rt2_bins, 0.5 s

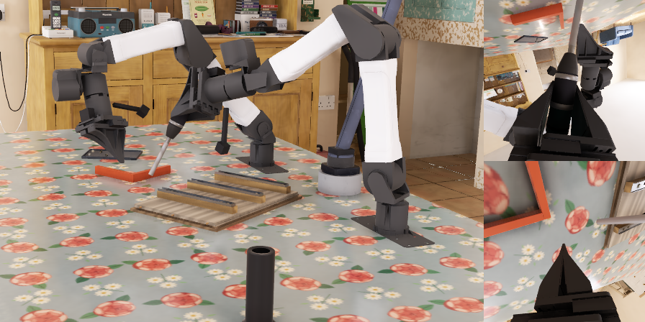R 464 -208 66, -5 42 -90, -51 76 39, 0. L 348 -126 172, 50 -82 -27, 84 38 39, 34. Camera 938 1542 473, -40 -89 -22, -92 40 2

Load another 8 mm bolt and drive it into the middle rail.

0 119 42 129 94 117 161 255 81 90 116 131 72 82 173
